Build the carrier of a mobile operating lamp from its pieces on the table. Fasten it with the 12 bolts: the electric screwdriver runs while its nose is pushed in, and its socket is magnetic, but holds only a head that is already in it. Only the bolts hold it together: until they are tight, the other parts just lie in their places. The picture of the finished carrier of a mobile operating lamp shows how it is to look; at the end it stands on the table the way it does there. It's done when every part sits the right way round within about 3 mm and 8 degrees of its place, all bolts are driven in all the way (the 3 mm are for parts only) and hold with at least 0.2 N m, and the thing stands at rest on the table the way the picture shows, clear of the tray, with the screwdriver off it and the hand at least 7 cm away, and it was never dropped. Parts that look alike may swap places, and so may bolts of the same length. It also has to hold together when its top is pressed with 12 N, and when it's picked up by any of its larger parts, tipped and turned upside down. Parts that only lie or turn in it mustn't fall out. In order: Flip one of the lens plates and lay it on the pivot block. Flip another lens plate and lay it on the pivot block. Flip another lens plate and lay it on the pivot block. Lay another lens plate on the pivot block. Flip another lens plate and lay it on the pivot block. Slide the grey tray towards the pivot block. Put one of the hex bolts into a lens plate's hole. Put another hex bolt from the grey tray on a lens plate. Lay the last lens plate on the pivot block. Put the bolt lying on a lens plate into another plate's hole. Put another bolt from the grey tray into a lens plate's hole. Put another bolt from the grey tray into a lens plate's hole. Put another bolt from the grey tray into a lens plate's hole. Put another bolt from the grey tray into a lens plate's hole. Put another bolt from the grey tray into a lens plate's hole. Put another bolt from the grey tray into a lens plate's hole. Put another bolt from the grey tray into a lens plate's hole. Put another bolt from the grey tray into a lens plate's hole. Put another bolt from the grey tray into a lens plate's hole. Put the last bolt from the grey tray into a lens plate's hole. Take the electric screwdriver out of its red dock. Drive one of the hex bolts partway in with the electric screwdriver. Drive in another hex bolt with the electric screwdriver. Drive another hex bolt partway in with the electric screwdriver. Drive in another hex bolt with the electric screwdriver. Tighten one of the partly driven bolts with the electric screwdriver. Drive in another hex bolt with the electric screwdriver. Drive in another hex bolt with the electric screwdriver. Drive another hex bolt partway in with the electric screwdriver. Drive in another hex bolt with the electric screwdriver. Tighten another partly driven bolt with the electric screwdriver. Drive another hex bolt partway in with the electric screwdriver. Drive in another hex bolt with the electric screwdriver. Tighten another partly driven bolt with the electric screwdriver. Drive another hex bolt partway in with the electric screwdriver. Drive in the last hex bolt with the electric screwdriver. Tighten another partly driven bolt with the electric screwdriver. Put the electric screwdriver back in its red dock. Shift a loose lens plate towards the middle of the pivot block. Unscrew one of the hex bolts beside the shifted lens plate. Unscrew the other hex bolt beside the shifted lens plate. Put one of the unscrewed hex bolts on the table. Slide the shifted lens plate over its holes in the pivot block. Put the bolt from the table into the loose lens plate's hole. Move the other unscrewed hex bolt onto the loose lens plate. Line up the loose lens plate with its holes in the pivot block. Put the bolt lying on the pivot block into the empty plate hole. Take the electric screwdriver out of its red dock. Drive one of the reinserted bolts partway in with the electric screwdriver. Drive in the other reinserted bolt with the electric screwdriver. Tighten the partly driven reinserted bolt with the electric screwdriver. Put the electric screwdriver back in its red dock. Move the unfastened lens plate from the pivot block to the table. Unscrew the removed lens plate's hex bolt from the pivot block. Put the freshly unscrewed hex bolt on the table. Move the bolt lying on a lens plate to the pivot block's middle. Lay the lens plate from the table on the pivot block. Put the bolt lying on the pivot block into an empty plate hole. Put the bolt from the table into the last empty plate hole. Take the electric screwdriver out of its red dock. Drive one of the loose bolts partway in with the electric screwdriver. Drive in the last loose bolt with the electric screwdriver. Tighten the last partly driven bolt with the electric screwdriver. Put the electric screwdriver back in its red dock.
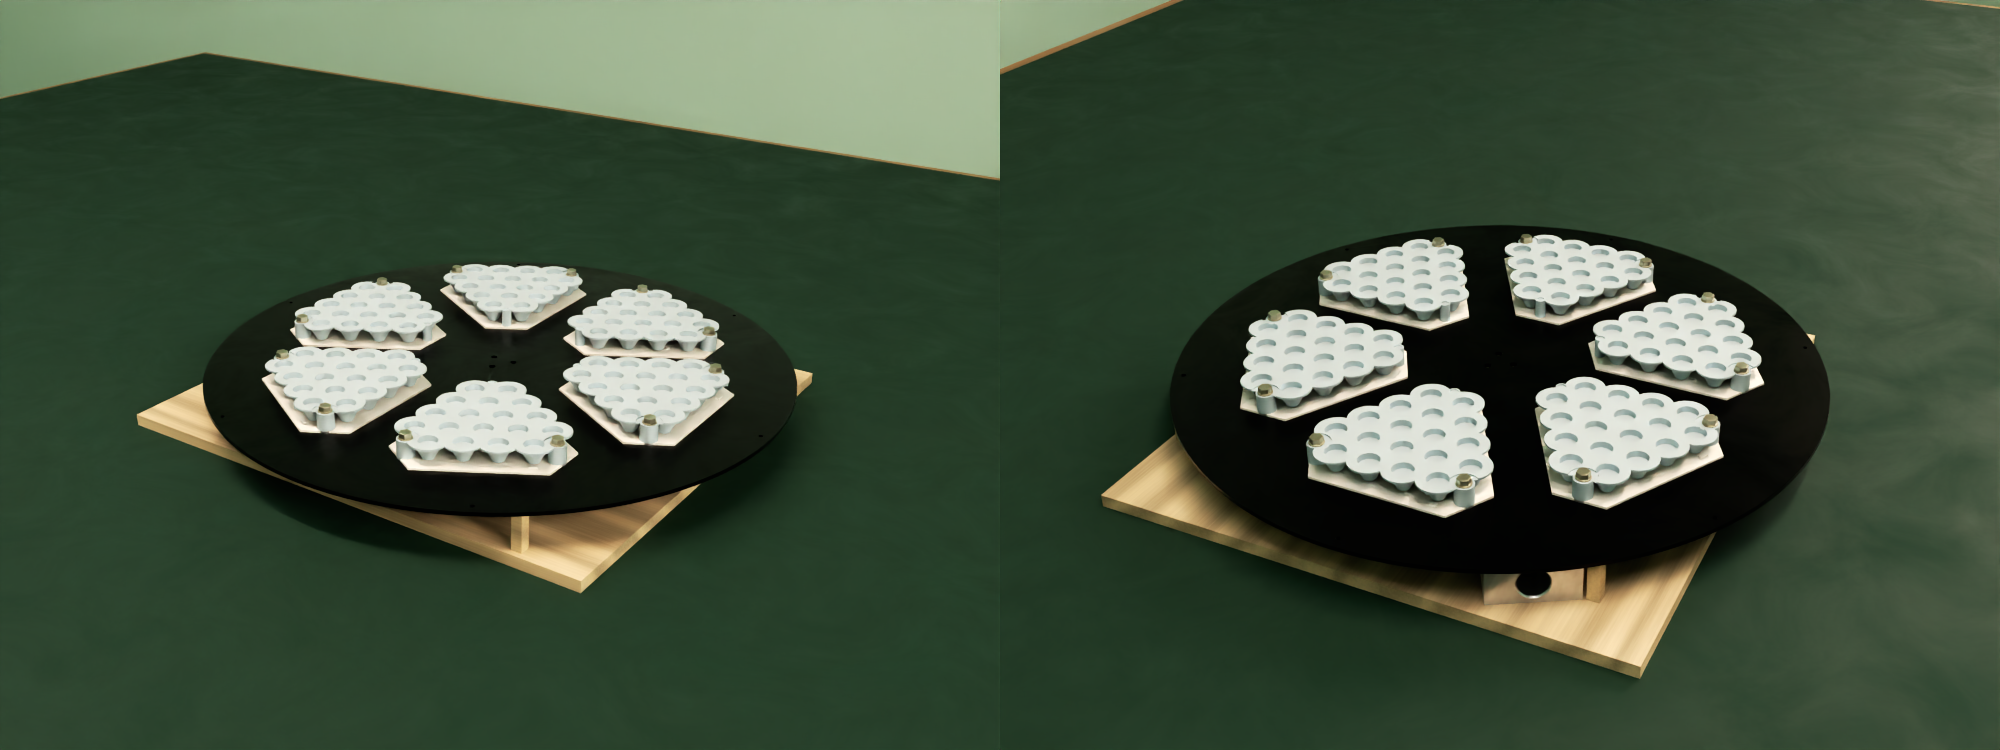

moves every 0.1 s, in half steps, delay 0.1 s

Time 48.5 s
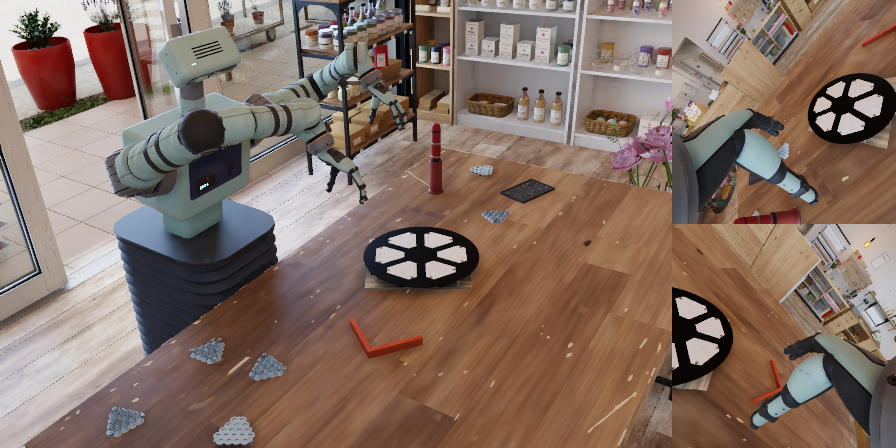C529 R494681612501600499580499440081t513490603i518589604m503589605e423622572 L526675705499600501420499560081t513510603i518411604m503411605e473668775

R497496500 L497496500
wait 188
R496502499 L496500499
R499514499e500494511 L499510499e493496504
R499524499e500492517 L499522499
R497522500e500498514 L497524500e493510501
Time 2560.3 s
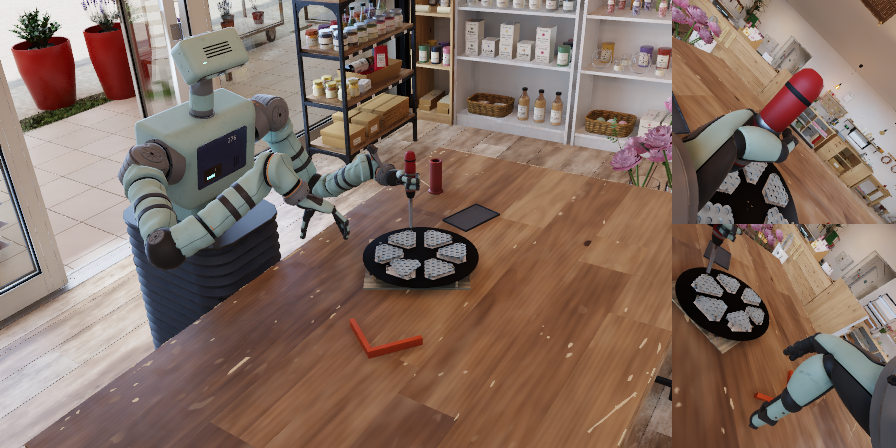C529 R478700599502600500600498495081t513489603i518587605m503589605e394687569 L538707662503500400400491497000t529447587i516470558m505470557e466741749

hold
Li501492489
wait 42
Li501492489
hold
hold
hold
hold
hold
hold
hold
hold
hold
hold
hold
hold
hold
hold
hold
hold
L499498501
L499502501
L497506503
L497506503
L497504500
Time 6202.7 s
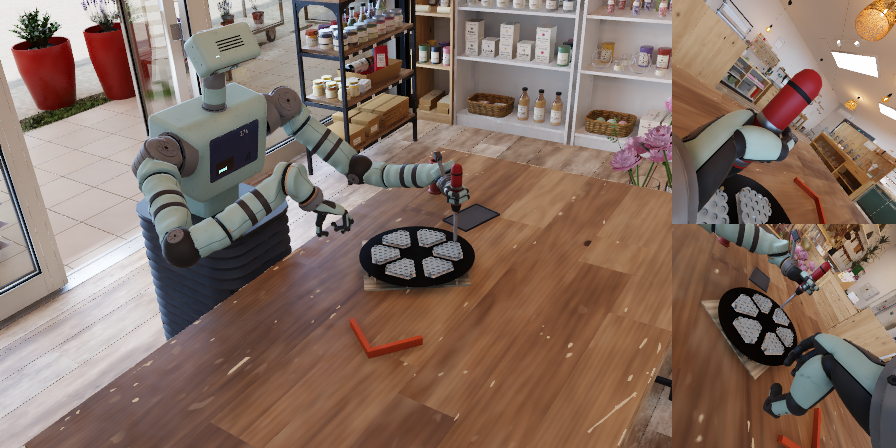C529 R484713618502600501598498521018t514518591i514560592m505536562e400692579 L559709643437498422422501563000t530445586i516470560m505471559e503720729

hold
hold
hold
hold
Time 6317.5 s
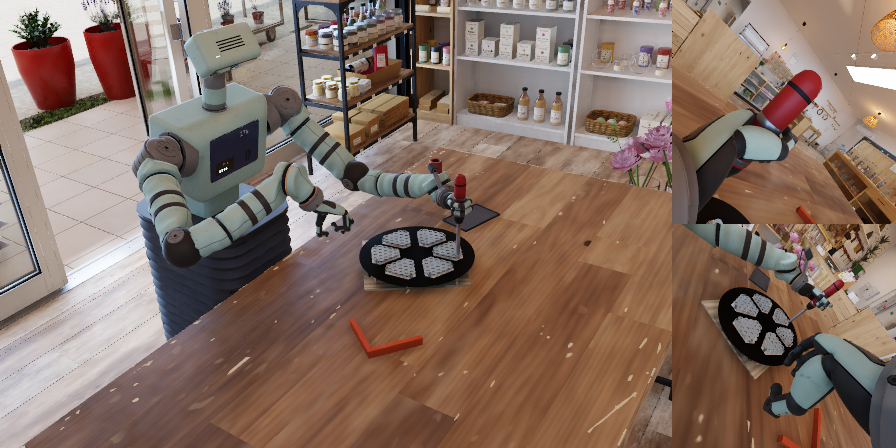C529 R484713618502600501598498521018t514518591i514560592m505536562e400692578 L560708624452496412412502548000t530445585i517470560m505471559e500720718

hold
hold
hold
Lm501491488
Lt498497498
Li501492486
hold
hold
Lm500491488
hold
hold
hold
hold
Lm500491488
hold
hold
hold
Lt498497499
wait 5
Lt499497498
hold
Lm499491488
hold
hold
Li502492487
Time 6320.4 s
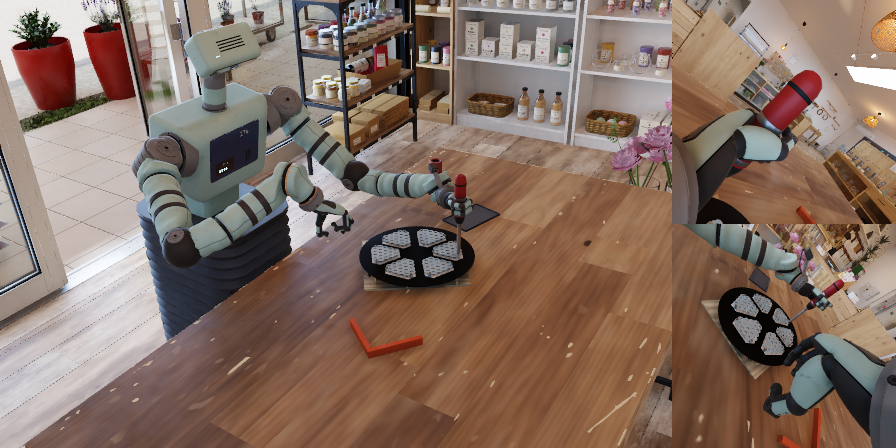C529 R484713618502600501598498521018t514518591i514560592m505536562e400692578 L560708624452496412412502548000t530445586i516470560m504471559e500720718

hold
Lm501491488
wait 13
Li502492486
hold
hold
hold
hold
hold
hold
hold
hold
hold
L496496501
L496498501
hold
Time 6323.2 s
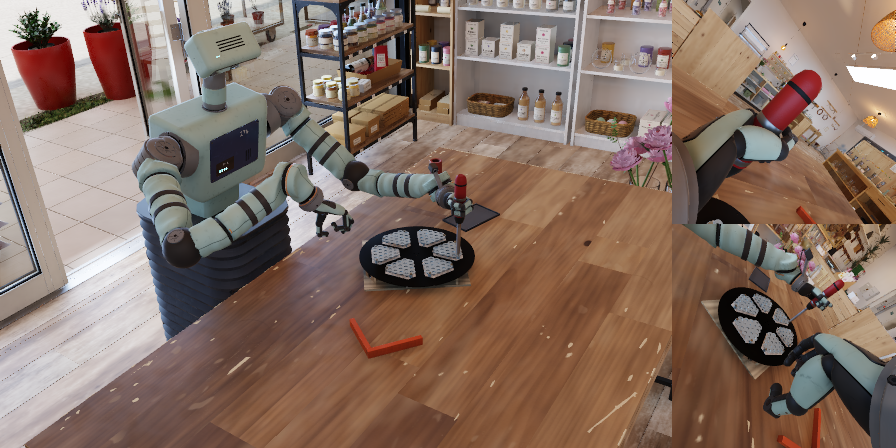C529 R484713618502600501598498521018t514518591i514560592m505536562e400692578 L560708624452496412412502548000t530445585i517470560m505471559e500720718

hold
hold
Li501492486
hold
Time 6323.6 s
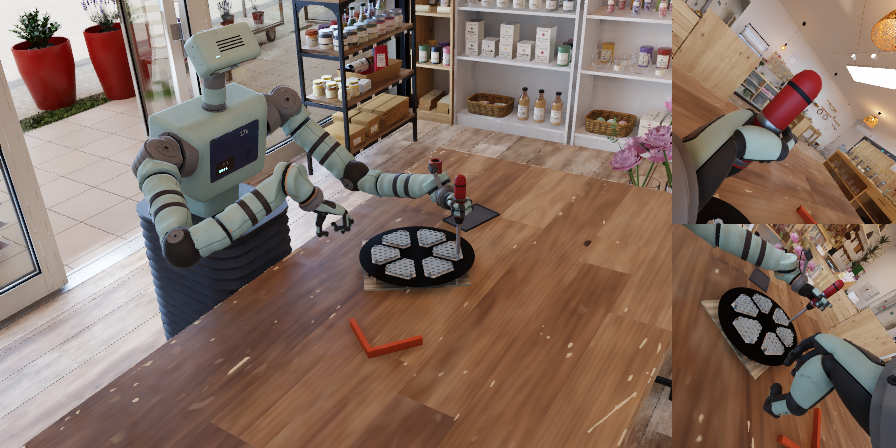C529 R484713618502600501598498521018t514518591i514560592m505536562e400692578 L560708624452497412412502548000t530445585i517470560m505471559e500720718

hold
hold
hold
hold
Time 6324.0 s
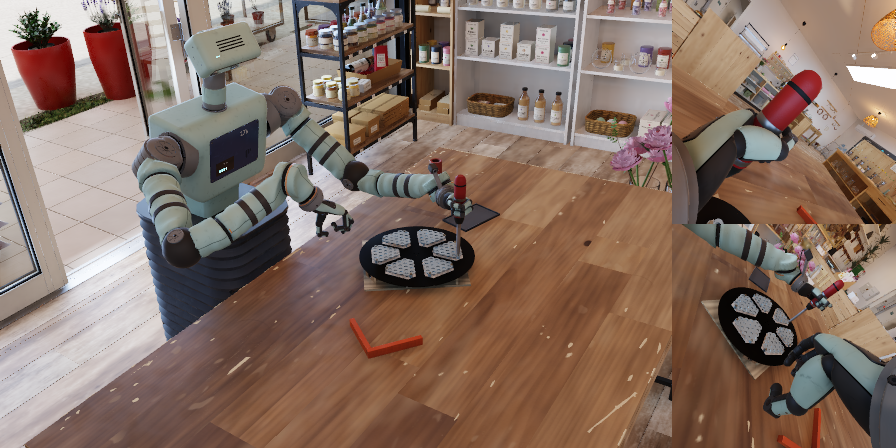C529 R484713618502600501598498521018t514518591i514560592m505536562e400692578 L560709624452497412412502548000t530445585i516470560m505471559e500720718

hold
Lm499491488
hold
L497496503
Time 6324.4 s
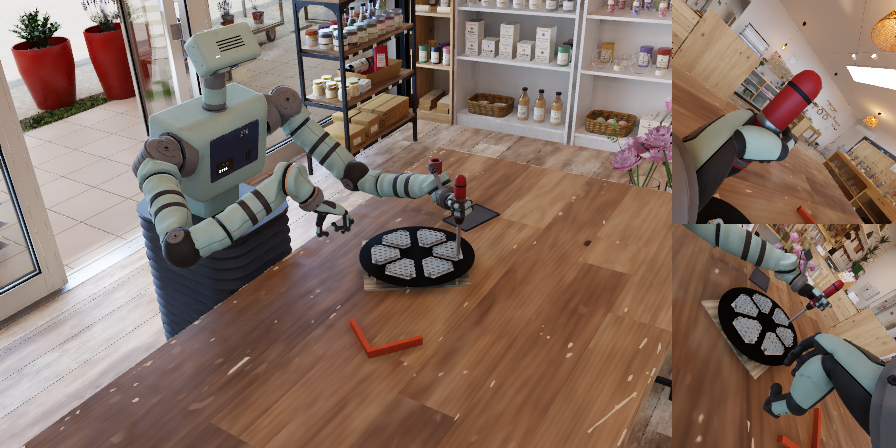C529 R484713618502600501598498521018t514518591i514560592m505536562e400692578 L560709624452496412412502548000t530445585i516470560m504471559e500720718

hold
hold
Lm501491488
hold
Lt498496498
hold
hold
hold
Li502492487
Lt498497498
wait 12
Lt499497498
hold
Li502492486
hold
hold
hold
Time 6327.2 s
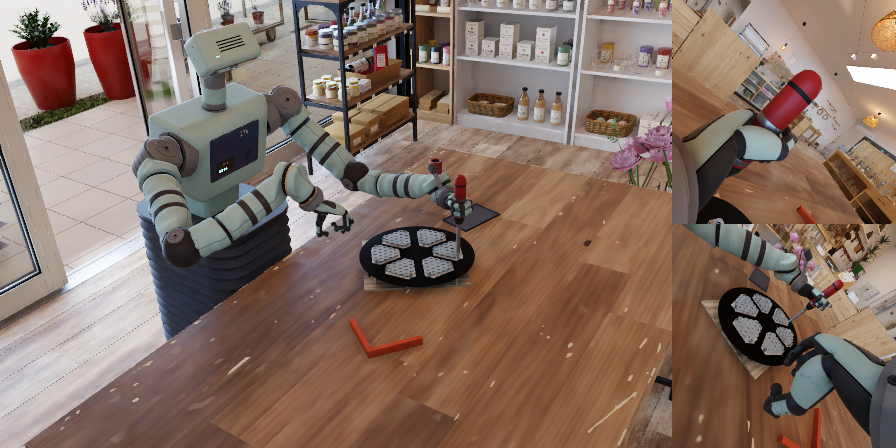C529 R484713618502600501598498521018t514518591i514560592m505536562e400692578 L560709624452496412412502548000t530445585i517470560m504471559e500720718

hold
hold
hold
hold
hold
hold
hold
hold
hold
hold
Lm499491488
hold
hold
hold
Lm500491488
hold
hold
Li501492486m501491488
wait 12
Lm500491488
hold
Lt498496499
hold
hold
hold
Lt498496497
hold
Li502492487
hold
hold
Lt498497498
hold
hold
hold
hold
hold
hold
hold
hold
hold
hold
hold
Li502492486
hold
Lt499497498
hold
hold
hold
hold
hold
hold
hold
Lm499491488
hold
hold
hold
Lt498498499
Lm500491488
hold
Lt498497499m501491488
hold
hold
hold
hold
hold
hold
hold
L497494503t499496498
L497492503i501492486
hold
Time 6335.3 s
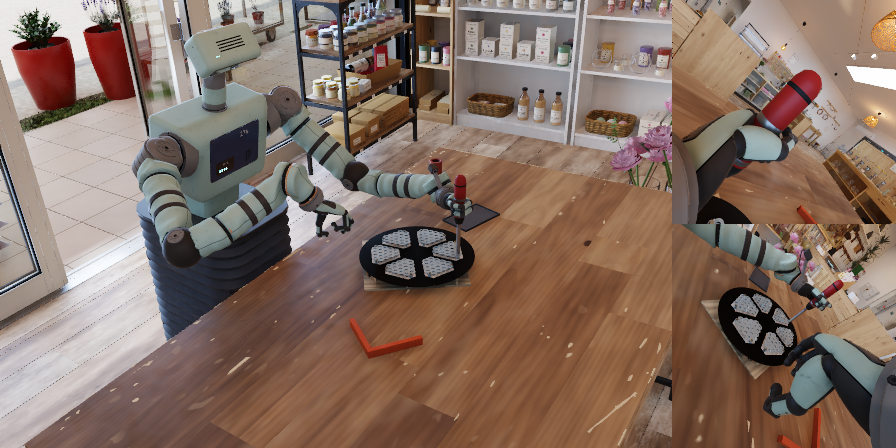C529 R484713618502600501598498521018t514518591i514560592m505536562e400692578 L560709625452496412412502548000t530446586i517470560m505471559e500720718

L499494501t498496497
hold
L499494501
hold
